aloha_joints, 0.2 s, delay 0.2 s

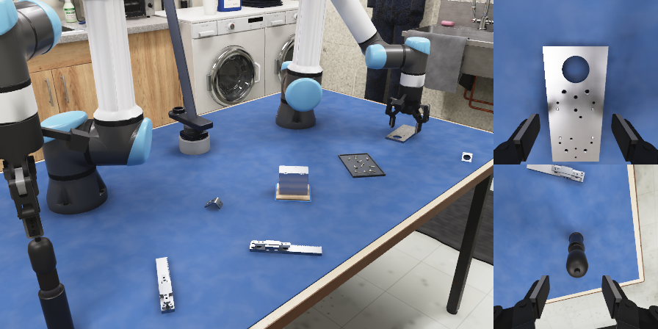R joints -41 -2 106 105 90 -116, 499 -630 250, 0 0 -100, 96 -26 0, 62. L joints -49 4 139 143 90 49, 398 607 29, 0 0 -100, -99 -14 0, 81. Camera 1119 -760 592, -68 59 -44, 66 75 -1
[-0.858, 0.076, 2.434, 2.504, 1.574, 0.852, 0.95, -0.724, -0.030, 1.854, 1.826, 1.572, -2.030, 0.73]

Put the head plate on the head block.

[-0.859, 0.102, 2.445, 2.545, 1.574, 0.852, 0.95, -0.724, -0.030, 1.854, 1.826, 1.572, -2.030, 0.73]
